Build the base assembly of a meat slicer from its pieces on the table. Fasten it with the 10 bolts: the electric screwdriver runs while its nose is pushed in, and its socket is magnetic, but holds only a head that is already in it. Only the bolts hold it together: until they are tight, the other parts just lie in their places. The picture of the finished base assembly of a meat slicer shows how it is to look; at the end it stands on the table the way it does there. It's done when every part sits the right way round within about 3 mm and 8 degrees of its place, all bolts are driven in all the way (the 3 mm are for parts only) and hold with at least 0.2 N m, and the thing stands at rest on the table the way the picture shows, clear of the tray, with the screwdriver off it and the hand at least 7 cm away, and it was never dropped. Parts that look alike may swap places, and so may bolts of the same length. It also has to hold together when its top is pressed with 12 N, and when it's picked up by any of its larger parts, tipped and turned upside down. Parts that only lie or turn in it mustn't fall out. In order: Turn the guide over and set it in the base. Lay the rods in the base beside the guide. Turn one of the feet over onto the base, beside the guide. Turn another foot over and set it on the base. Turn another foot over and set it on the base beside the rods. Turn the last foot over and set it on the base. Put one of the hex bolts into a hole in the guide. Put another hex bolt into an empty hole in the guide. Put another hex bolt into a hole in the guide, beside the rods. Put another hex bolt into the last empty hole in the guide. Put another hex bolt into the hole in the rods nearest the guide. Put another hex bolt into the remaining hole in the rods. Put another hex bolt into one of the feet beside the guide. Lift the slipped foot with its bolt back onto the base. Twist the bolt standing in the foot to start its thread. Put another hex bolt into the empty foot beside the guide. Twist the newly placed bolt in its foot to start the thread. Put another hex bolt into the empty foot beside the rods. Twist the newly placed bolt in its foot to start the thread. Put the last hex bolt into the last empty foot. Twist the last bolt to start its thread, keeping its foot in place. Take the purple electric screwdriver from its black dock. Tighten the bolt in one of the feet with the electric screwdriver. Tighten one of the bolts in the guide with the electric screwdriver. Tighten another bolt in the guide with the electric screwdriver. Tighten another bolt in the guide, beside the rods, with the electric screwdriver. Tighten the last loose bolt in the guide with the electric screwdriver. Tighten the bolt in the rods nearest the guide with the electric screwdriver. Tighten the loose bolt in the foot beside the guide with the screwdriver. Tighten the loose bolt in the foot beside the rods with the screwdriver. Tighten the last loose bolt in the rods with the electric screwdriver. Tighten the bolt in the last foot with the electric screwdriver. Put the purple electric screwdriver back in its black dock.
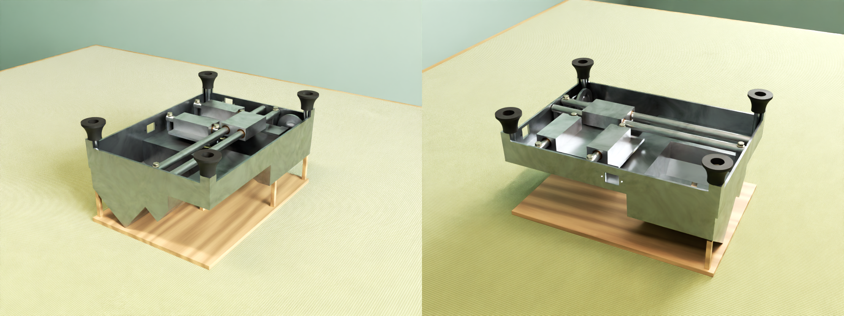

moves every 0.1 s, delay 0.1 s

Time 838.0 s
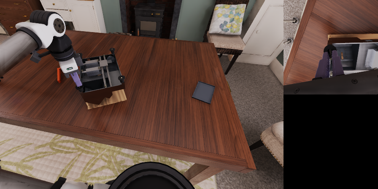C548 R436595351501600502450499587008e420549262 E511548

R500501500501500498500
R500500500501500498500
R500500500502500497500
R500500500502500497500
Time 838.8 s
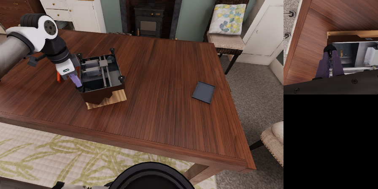C548 R435595351511599508450499587008e418553258 E511548

R498501499507500489500
R497501498508500487500
R497501498508500486500
R498501498507500486500
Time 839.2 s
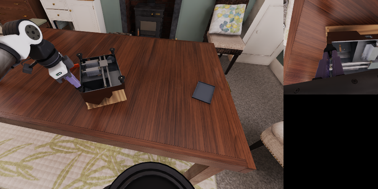C548 R434595350529594519450498586008e416562252 E511548

R498501499507500487500
R498501499505500491500e498521493
R499501500503500495500
hold
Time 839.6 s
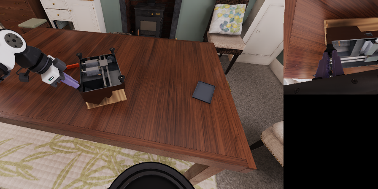C548 R434594350541587526450498586008e415569249 E511548

hold
hold
hold
hold
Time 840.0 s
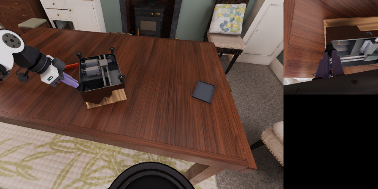C548 R434594350541587526450498586008e415569249 E511548

hold
hold
hold
hold
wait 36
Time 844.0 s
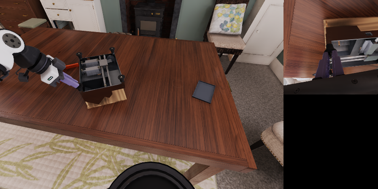C548 R434594350541587526449498586008e415569249 E511548

hold
R500500500500500500515
R500500500500500500504
hold
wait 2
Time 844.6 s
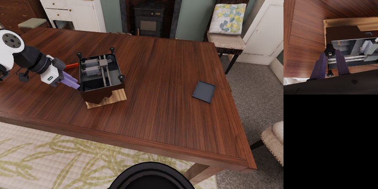C548 R434594350541587526449498586012e415569249 E511548

hold
hold
hold
hold
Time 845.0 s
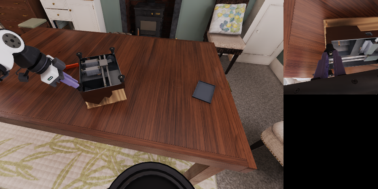C548 R434594350541587526449498586012e415569249 E511548

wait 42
R499498499
R498495499
R498491499499499501500
R498489499498498502488
R498490500496496506500
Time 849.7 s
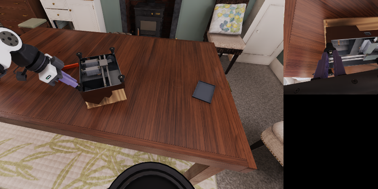C548 R433591349540588525448499586012e415566249 E511548

R499494501493493510500
R502501502489489515500
R503505502486486518500
R504506502485486518500
